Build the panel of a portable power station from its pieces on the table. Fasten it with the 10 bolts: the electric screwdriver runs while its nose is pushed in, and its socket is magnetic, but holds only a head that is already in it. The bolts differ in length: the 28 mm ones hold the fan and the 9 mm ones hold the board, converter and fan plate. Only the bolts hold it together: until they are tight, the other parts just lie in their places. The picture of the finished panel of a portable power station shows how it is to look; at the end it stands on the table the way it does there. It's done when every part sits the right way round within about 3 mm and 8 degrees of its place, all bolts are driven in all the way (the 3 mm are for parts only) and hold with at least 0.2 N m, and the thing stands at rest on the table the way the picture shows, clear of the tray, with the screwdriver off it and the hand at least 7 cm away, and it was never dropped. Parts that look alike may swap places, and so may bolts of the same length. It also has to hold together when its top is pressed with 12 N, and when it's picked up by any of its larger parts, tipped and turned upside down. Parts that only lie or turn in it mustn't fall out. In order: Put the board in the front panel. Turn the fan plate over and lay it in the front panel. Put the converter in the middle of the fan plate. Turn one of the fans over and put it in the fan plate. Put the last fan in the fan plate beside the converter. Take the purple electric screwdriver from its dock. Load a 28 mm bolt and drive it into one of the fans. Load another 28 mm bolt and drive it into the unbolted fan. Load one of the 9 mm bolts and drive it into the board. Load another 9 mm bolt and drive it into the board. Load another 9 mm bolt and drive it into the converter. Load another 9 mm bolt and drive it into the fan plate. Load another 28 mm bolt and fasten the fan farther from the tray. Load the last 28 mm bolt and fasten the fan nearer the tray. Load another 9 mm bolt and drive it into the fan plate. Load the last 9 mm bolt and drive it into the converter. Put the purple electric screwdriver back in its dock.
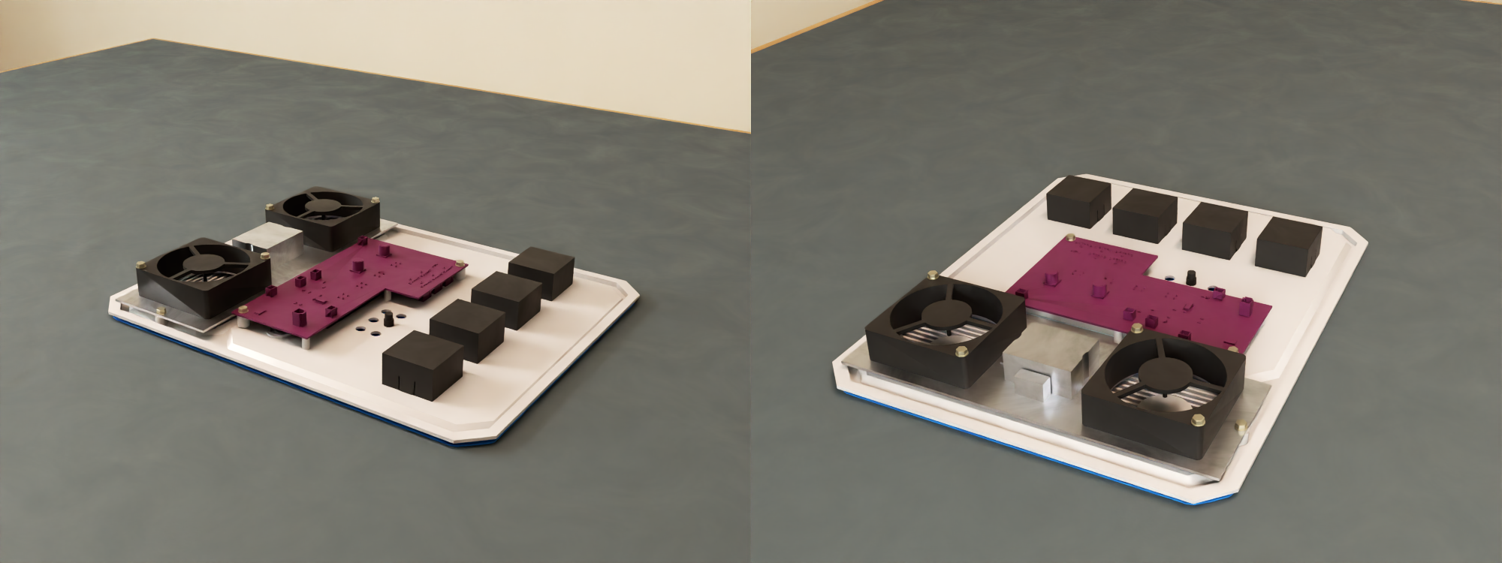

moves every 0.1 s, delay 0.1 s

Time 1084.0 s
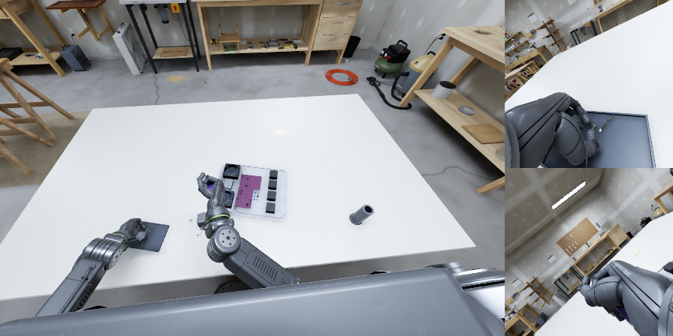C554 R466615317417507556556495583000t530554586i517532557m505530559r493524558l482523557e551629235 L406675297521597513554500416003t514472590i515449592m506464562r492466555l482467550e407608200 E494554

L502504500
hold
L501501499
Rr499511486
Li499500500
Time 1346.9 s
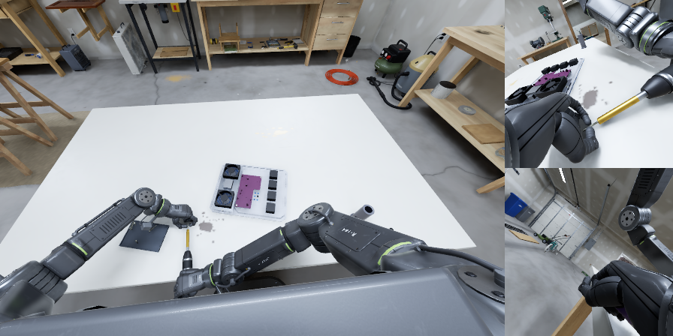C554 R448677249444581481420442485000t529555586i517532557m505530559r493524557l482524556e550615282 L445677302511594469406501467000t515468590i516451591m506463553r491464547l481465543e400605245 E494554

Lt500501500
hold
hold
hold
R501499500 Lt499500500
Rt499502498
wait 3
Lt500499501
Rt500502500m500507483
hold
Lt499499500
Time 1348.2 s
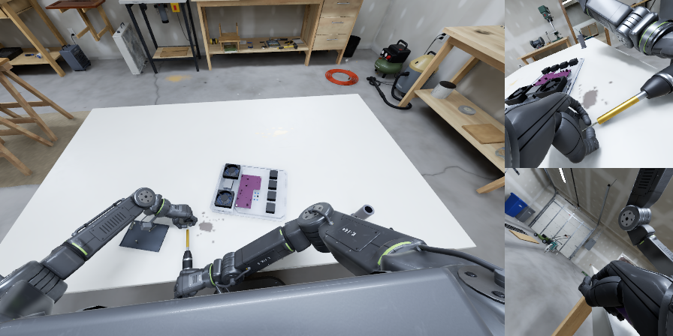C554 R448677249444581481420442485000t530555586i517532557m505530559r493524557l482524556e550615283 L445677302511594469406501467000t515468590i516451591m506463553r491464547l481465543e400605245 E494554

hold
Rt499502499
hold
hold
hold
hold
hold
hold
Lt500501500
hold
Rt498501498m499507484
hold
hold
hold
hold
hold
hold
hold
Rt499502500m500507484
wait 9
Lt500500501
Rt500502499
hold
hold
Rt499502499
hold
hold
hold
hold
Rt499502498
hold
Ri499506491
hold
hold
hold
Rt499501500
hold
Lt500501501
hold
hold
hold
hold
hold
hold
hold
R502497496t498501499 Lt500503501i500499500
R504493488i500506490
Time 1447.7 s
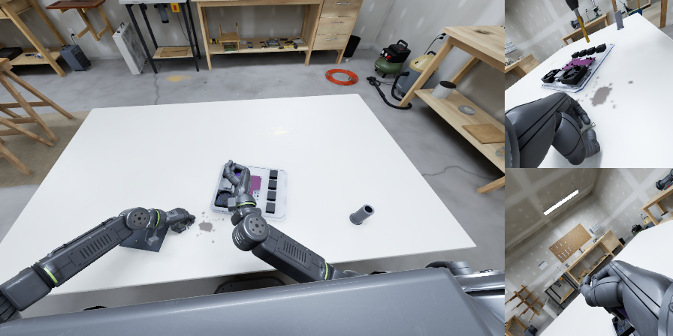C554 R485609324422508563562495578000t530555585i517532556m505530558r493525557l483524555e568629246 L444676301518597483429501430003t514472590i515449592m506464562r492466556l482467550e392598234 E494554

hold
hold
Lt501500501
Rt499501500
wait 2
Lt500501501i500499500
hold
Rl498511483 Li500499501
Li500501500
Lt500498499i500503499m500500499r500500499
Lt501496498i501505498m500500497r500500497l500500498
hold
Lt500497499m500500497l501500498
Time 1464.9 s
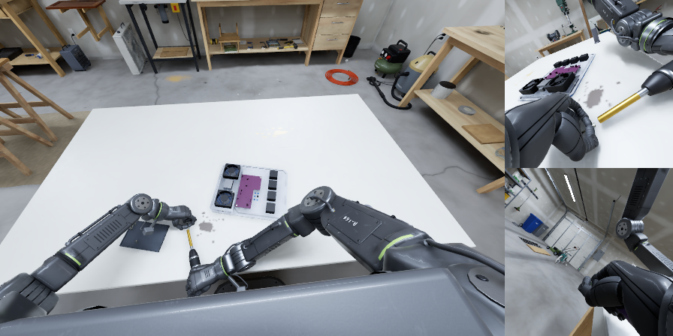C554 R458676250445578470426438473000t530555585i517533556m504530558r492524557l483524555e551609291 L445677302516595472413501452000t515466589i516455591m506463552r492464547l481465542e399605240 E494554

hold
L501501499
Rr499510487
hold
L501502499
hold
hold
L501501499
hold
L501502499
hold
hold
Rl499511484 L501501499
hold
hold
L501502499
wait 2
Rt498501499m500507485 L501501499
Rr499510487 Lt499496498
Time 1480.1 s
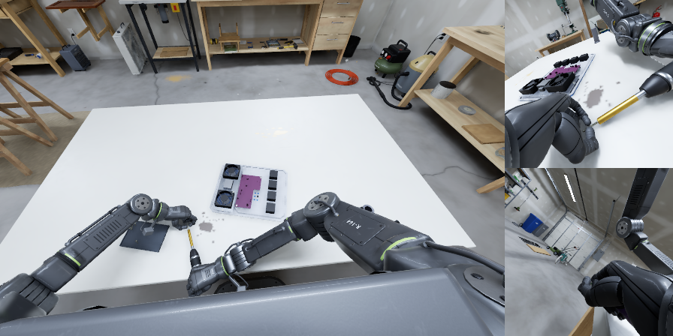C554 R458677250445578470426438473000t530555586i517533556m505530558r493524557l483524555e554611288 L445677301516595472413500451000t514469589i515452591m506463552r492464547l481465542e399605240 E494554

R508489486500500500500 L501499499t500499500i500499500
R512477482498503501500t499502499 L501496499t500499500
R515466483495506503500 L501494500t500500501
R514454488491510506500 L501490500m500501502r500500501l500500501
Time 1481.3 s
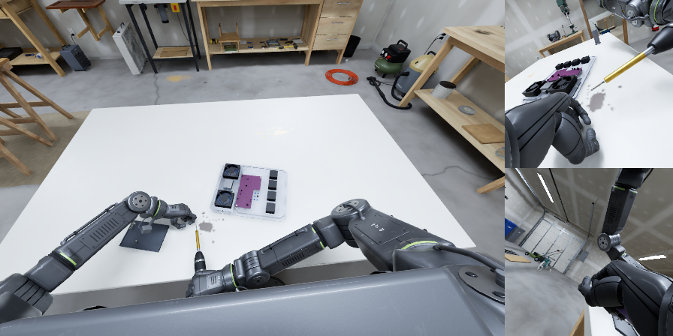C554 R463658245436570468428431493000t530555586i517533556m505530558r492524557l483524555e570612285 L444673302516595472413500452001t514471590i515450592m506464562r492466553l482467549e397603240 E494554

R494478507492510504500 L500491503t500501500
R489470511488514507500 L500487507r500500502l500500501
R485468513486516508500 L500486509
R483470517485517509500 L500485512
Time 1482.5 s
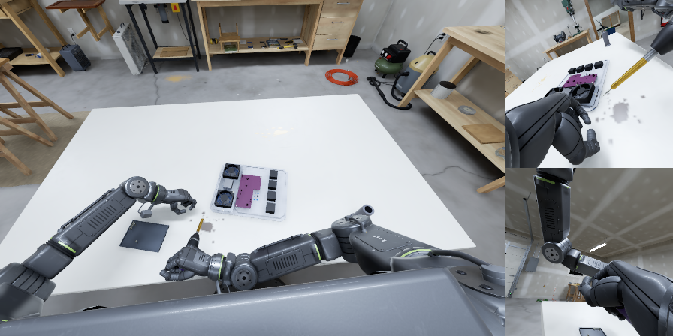C554 R450634261412542479453427549000t530555586i517533556m505530558r493524557l483524555e570619276 L446663313516596478415502448002t514472590i515450592m506464562r492466555l482468550e397601244 E494554

R492473535484518509500 L511490513507494501500
R494474537485518508500 L511490513507494501500
R495475538485518508500e489506490 L511490513507494501500
R497476540485518508500 L511490512507494501500
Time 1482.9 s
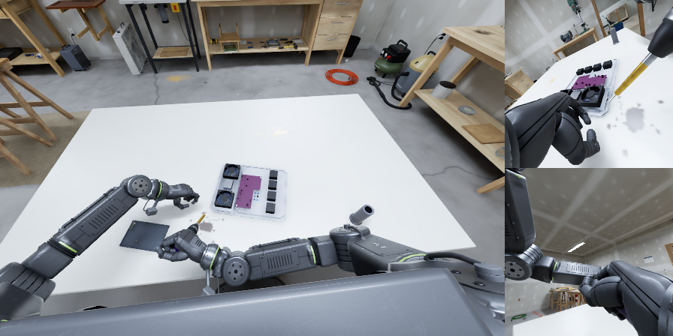C554 R447626272405531489471434569000t529555586i517533556m505530558r493524557l483524555e568622271 L449660317516598486418505442002t514472590i515450592m506464562r492466555l482468550e397602244 E494554

R499477541485518509500m499508485r499510487 L511490512508494501500
R501478542485518509500 L511490512508494501500
R503479543484517509500e487502499 L511490512508494501500
R504480544484517508500 L511490512507494501500
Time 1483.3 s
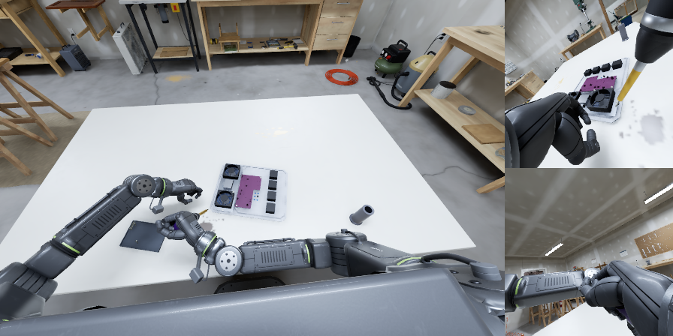C554 R445619285402521502490445583000t529555586i517533556m504530558r493525557l483524555e565623269 L451657322515599494422508438002t514472590i515450592m506464562r492466555l482468550e397602244 E494554

R506481545484518508500t499502498e486500503 L511491511507494501500
R508482545485518508500 L511491511506494501500
R510483545485518508500 L510492510506494501500
R512485545484518508500 L509493509506495501500
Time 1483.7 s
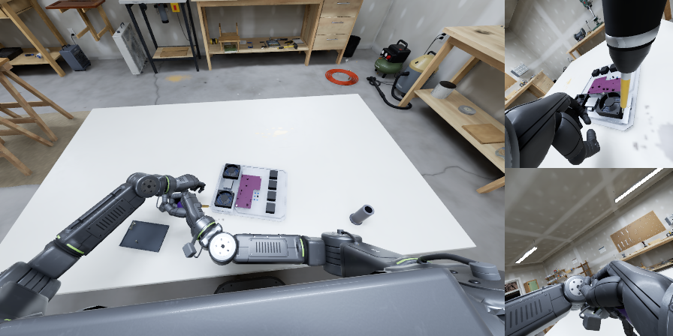C554 R446613299402514517510460591000t529555585i517533556m504530558r493525557l483524555e561623269 L454654326514599502426512434002t514472590i515450592m506464562r492466555l482468550e398603245 E494554

R513487546484518508500t500501499 L508495508506495501500e503502502
R515489546484518508500 L508497507505496501500
R516491545485517508500 L507500506504496501500
R517494540486516508500 L506503505503497500500
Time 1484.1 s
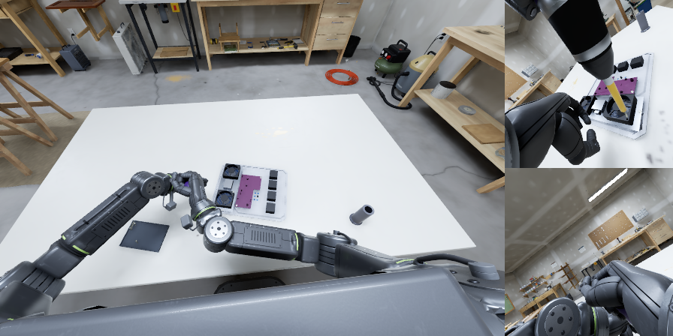C554 R450609314406510532529478593000t529555585i517533556m504530558r493525557l483524555e557623268 L457653329513599509430515431002t514472590i515450592m506464562r492466555l482468550e399604245 E494554

R516498535487514507500t499501500 L505505504503498500500
R513504525490511505500 L504507502
R509509516493508503500 L503507501
R506511508 L501507500
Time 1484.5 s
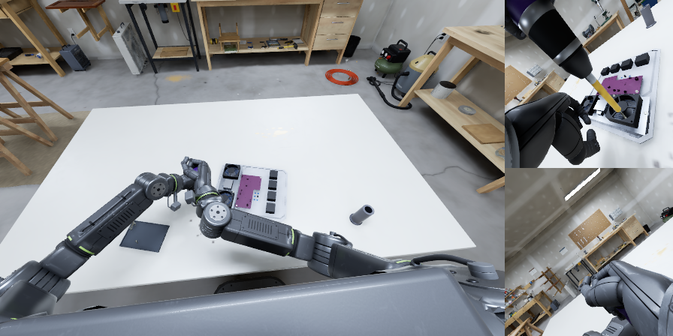C554 R455609326411508545544493589000t529555585i517533556m504530558r493525557l483524555e553624268 L458654331513598512431517429002t514472590i515450592m506464562r492466555l482468550e401605245 E494554

R503511503m500508485 L501506499
R502508501
L501502499
hold
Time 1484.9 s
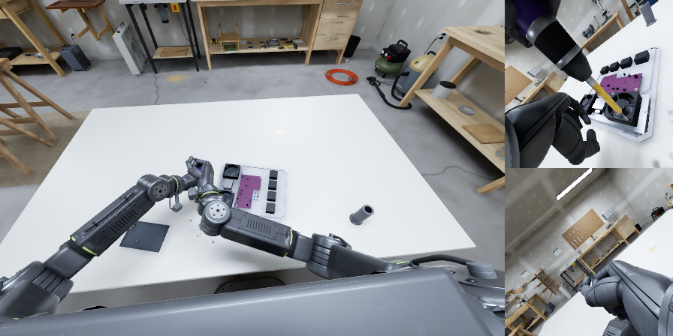C554 R456612329413508548548497588000t529555585i517533556m504530558r493525557l483524555e553624267 L458656331513598512431518429002t514472590i515450592m506464562r492466555l482468550e402606245 E494554

hold
L501499499
R501499499499500499500
hold
hold
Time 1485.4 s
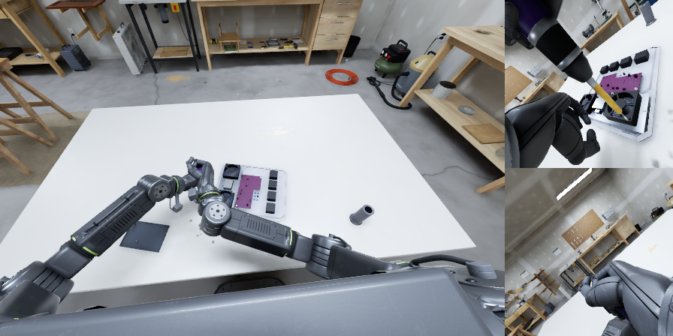C554 R456613329413509548548497588000t529555585i517533556m504530558r493525557l483524555e553624267 L458657331513598512431518429002t514472590i515450592m506464562r492466555l482468550e402606245 E494554

hold
hold
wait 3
Rm501508485
hold
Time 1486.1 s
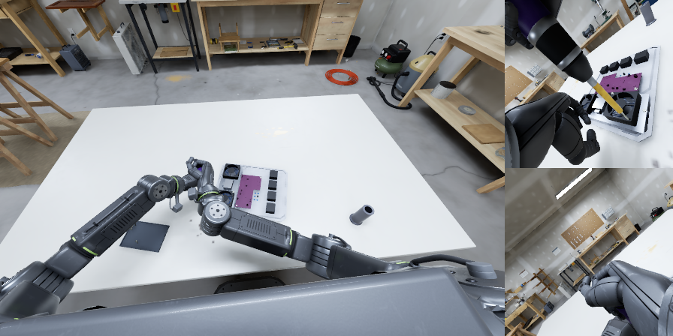C554 R456613329413509548548497588000t529555585i517533556m504530558r493525557l483524555e553624267 L458657331513598512431518429002t514472590i515450592m506464562r492466555l482468550e402606245 E494554

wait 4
Rt500502500
hold
Rm500508486
Rt499502499
hold
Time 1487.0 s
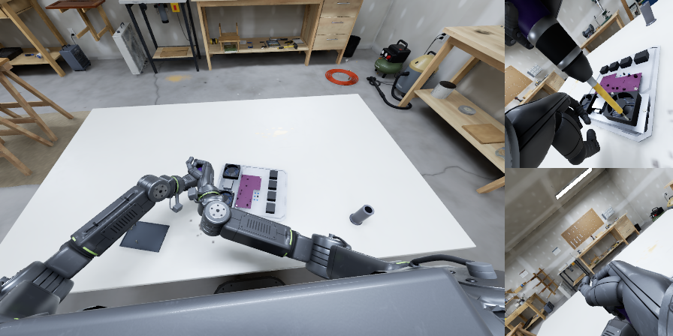C554 R456613329413509548548497588000t530555586i517533556m505530558r493525557l483524555e553624267 L458657331513598512431518429002t514472590i515450592m506464562r492466555l482468550e402606245 E494554

Rt499502498
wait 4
Rm499508485
hold
hold
hold
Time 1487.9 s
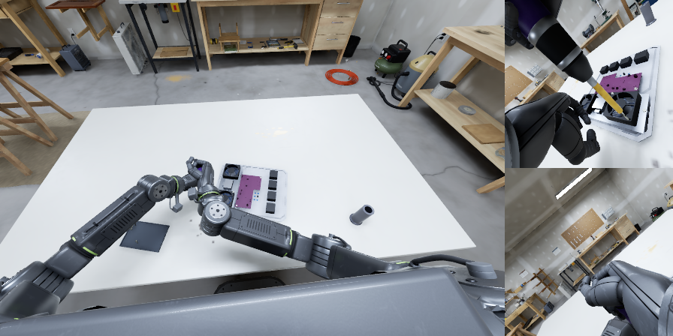C554 R456613329413509548548497588000t530555585i517533556m505530558r493525557l483524555e553624267 L458657331513598512431518429002t514472590i515450592m506464562r492466555l482468550e402606245 E494554

Rt499501499
hold
hold
hold
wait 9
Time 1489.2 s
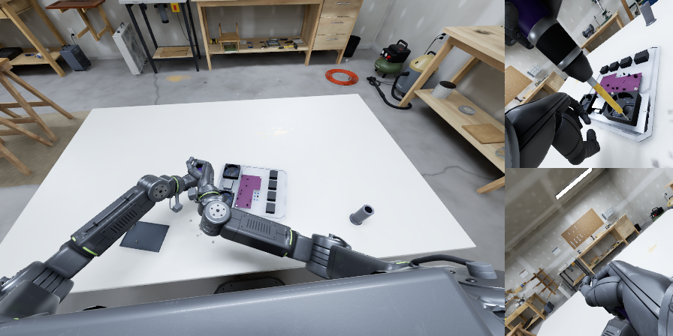C554 R456613329413509548548497588000t530555585i517533556m505530558r493525557l483524555e553624267 L458657331513598512431518429002t514472590i515450592m506464562r492466555l482468550e402606245 E494554

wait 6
Rt499501500
hold
R502499498
R504499498e503499503
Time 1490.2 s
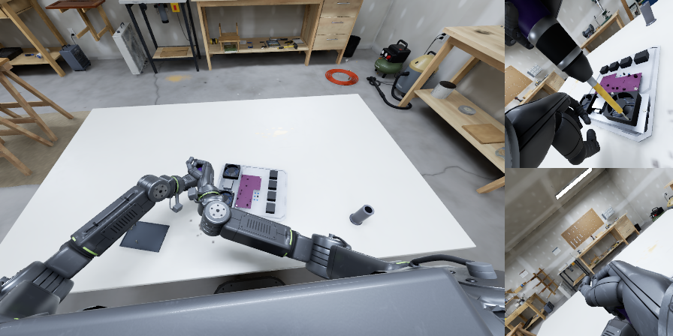C554 R456613329413509548548497588000t529555586i517533556m505530558r493525557l483524555e553624267 L458657331513598512431518429002t514472590i515450592m506464562r492466555l482468550e402606245 E494554

hold
R503499498
hold
hold
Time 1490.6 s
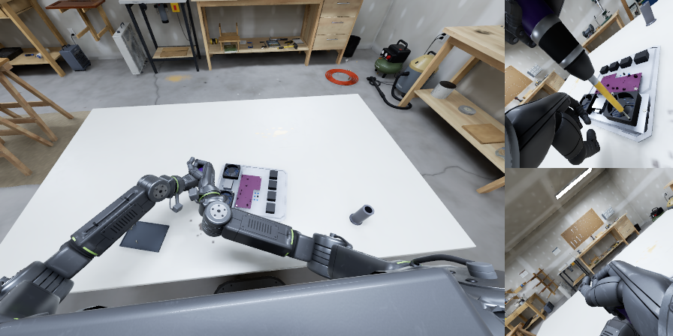C554 R456613328413509548548497588000t529555586i517533556m505530558r493525557l483524555e553624267 L458657331513598512431518429002t514472590i515450592m506464562r492466555l482468550e402606245 E494554

hold
Rt499502499
hold
hold
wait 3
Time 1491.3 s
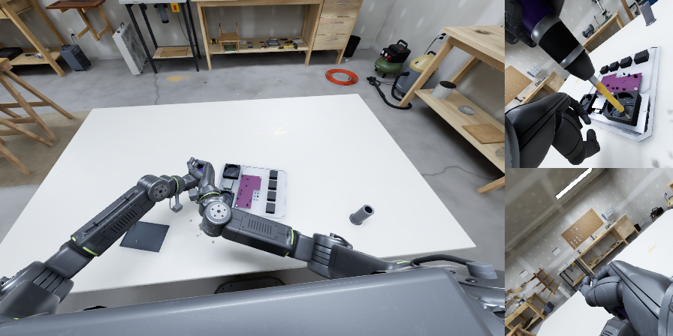C554 R456613328413509548548497588000t529555586i517533556m505530558r493525557l483524555e553624267 L458657331513598512431518429002t514472590i515450592m506464562r492466555l482468550e402606245 E494554

hold
hold
hold
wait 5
Rt499502498
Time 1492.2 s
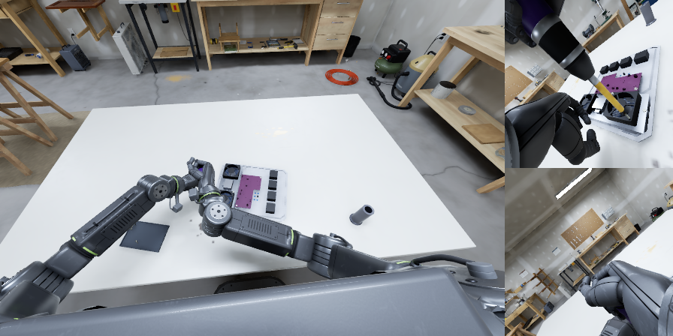C554 R456613328413509548548497588000t529555586i517533556m505530558r493525557l483524555e553624267 L458657331513598512431518429002t514472590i515450592m506464562r492466555l482468550e402606245 E494554

hold
hold
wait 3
Rt499501500
hold
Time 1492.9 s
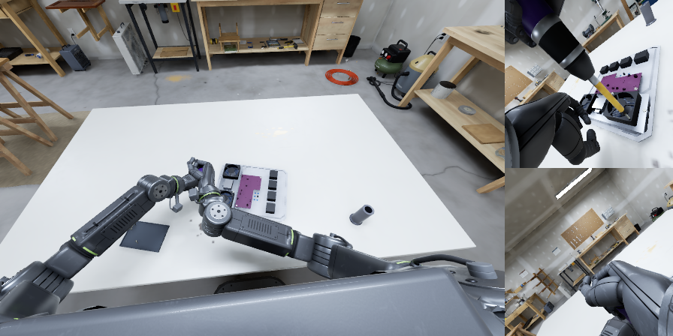C554 R456613328413509548548497588000t529555585i517533556m505530558r493525557l483524555e553624267 L458657331513598512431518429002t514472590i515450592m506464562r492466555l482468550e402606245 E494554

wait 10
Ri499506492
hold
hold
Rr499510486
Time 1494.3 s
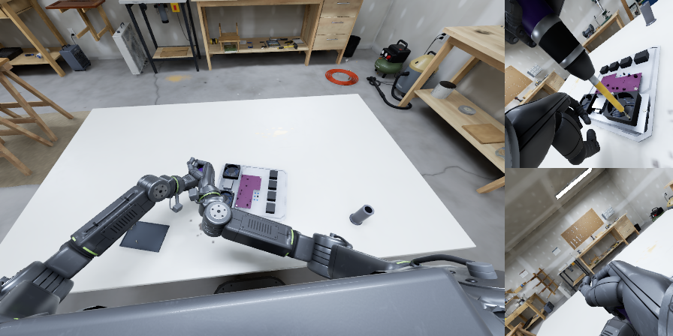C554 R456613328413509548548497588000t529555585i517533556m504530558r493525557l482524555e553624267 L458657331513598512431518429002t514472590i515450592m506464562r492466555l482468550e402606245 E494554

hold
hold
hold
hold
Rt499501499
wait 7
Rt499501500i500505492
hold
R501500499
R501501499
hold
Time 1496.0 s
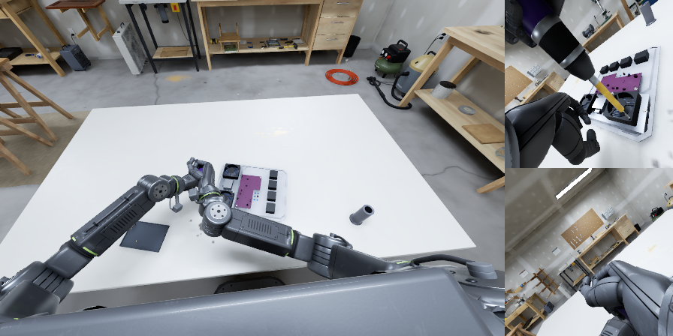C554 R456613328413509548548497588000t529555586i517533556m505530558r493524557l482524555e553624267 L458657331513598512431518429002t514472590i515450592m506464562r492466555l482468550e402606245 E494554

R501501499t500501499r499510487
R501501499
R501502499
hold
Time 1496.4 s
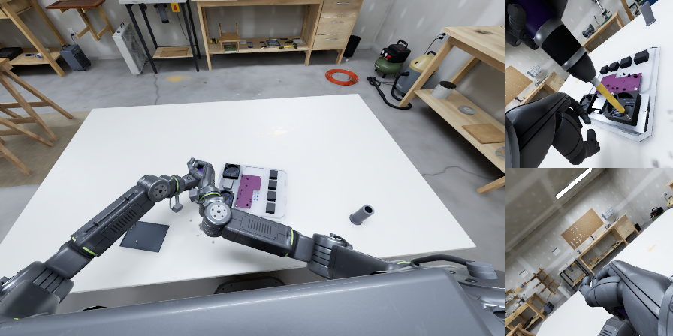C554 R456614328413509548548497588000t529555585i517533556m505530558r493525557l482524555e553624267 L458657331513598512431518429002t514472590i515450592m506464562r492466555l482468550e402606245 E494554

R501502499
R502502499t499502500l499511483
R502502499
R502503499
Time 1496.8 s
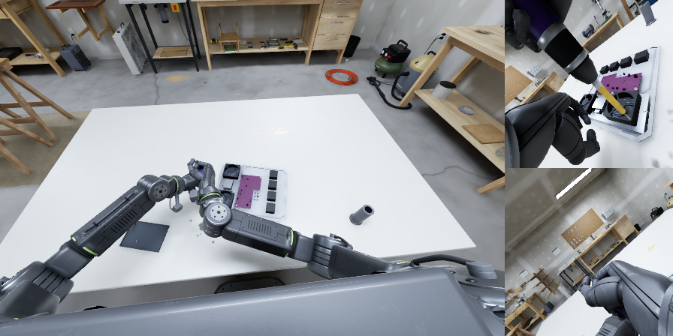C554 R456615328413509548548497588000t530555586i517533556m505530558r493525557l483524555e553624267 L458657331513598512431518429002t514472590i515450592m506464562r492466555l482468550e402606245 E494554

R501505499
R501506499t499502498
R501506499
R501506499
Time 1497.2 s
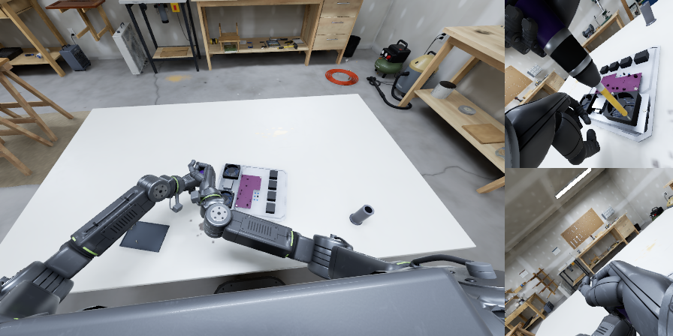C554 R456616328413509548548497588000t529555586i517533556m505530558r493525557l483524555e554624266 L458657331513598512431518429002t514472590i515450592m506464562r492466555l482468550e402606245 E494554

R501506499
R501506499
R501506499
R502506499
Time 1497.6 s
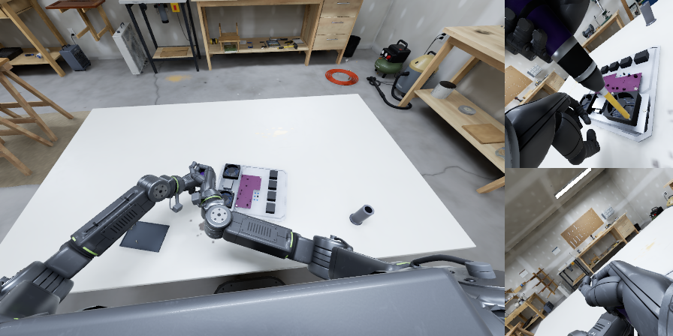C554 R456618328413509548548497588000t529555585i517533556m505530558r493525557l483524555e554624266 L458657331513598512431518429002t514472590i515450592m506464562r492466555l482468550e402606245 E494554

R502506499
R501499499t499501499l498511484
hold
hold
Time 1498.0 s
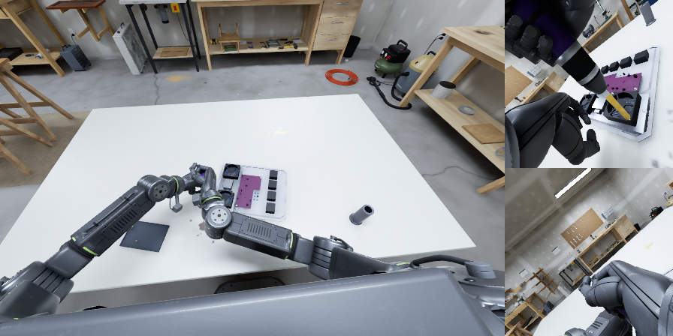C554 R456619329413510548548497588000t529555585i517533556m505530558r493525557l483524555e554625266 L458657331513598512431518429002t514472590i515450592m506464562r492466555l482468550e402606246 E494554

hold
hold
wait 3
Rt499501500
hold
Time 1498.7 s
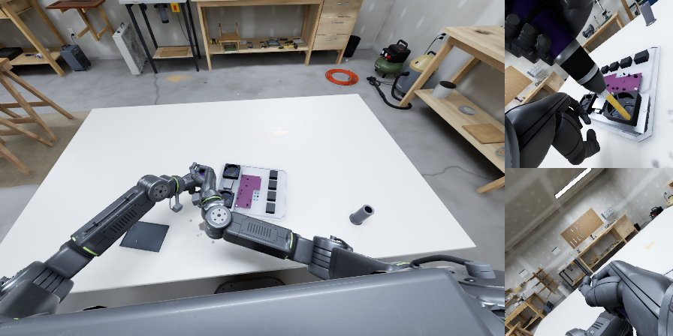C554 R456619329413509548548497588000t529555586i517533556m505530558r493525557l483524555e554624266 L458656331513598512431518429002t514472590i515450592m506464562r492466555l482468550e402606245 E494554

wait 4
R502500499
R502502499
R502503499
R501504499
hold
hold
hold
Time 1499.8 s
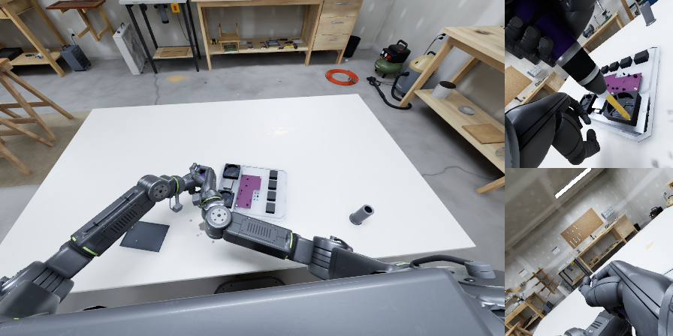C554 R456620329413510548548497588000t529555586i517533556m505530558r493525557l483524555e553625266 L458657331513598512431518429002t514472590i515450592m506464562r492466555l482468550e402606246 E494554

Rt500502499
R502502499500500501500
hold
hold
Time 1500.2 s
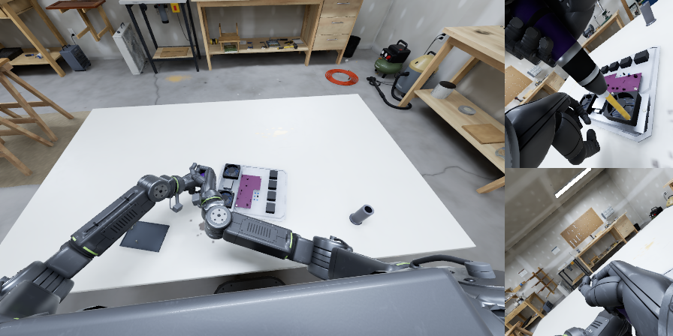C554 R456620329413510548548497588000t530555586i517533556m505530558r493525557l483524555e553625266 L458657331513598512431518429002t514472590i515450592m506464562r492466555l482468550e402606246 E494554

hold
Rl499511483
R501502499t499502499
hold
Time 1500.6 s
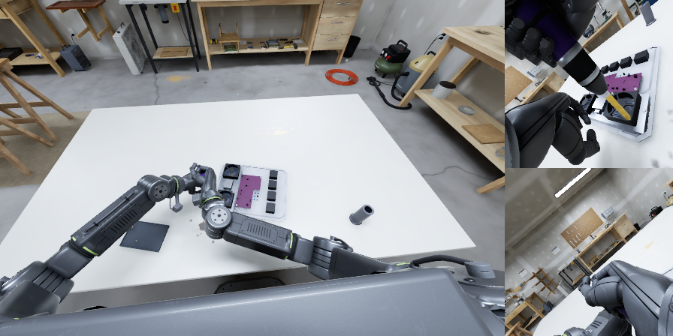C554 R456620329413510548548497588000t530555586i517533556m505530558r493525557l483524555e554625266 L458657331513598512431518429002t514472590i515450592m506464562r492466555l482468550e402606246 E494554

hold
R501502499
hold
hold
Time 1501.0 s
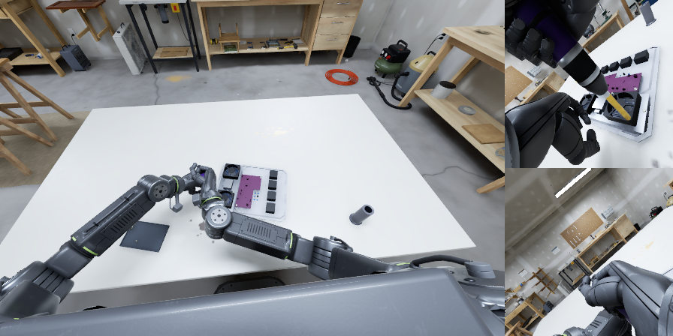C554 R456620329413510548548497588000t530555586i517533556m505530558r493525557l483524555e553625266 L458657331513598512431518429002t514472590i515450592m506464562r492466555l482468550e402606246 E494554

R502502499
hold
hold
hold
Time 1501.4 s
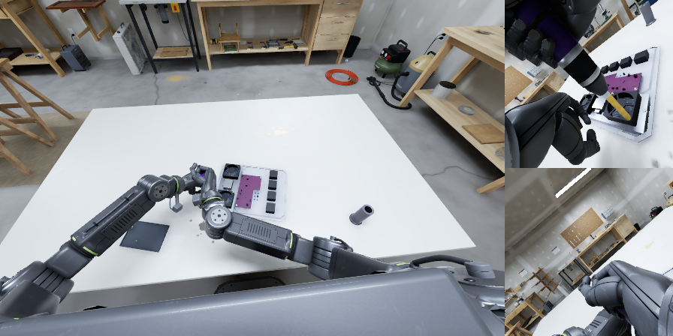C554 R456620329413510548548497588000t530555586i517533556m505530558r493525557l483524555e554625266 L458657331513598512431518429002t514472590i515450592m506464562r492466555l482468550e402606246 E494554

R501502499l498511484
hold
hold
R502502499r498510487
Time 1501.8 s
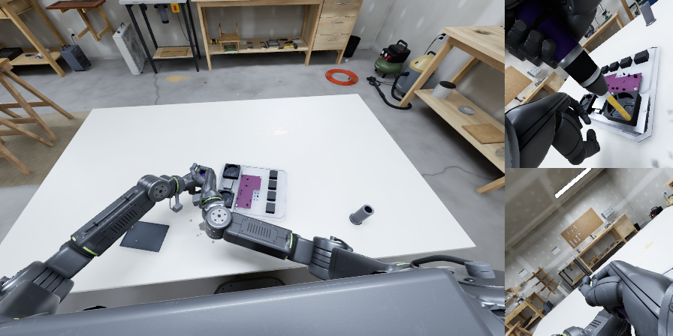C554 R456621329413510548548497588000t530555586i517533556m505530558r493525557l483524555e553625266 L458656331513598512431518429002t514472590i515450592m506464562r492466555l482468550e402606246 E494554

hold
R502502499
Rt498501499
hold
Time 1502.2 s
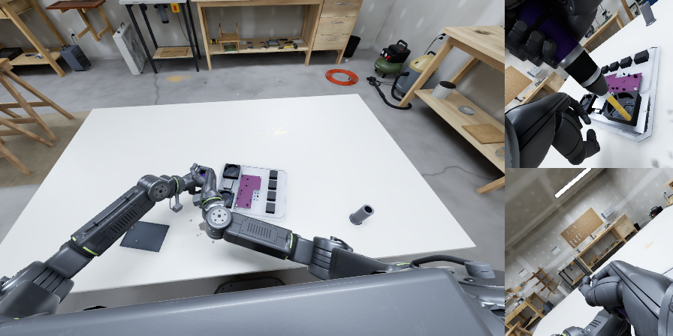C554 R456621329413510548548497588000t530555586i517533556m505530558r492524557l483524555e554625266 L458656331513598512431518429002t514472590i515450592m506464562r492466555l482468550e402606246 E494554

R501502499
hold
hold
R501502499
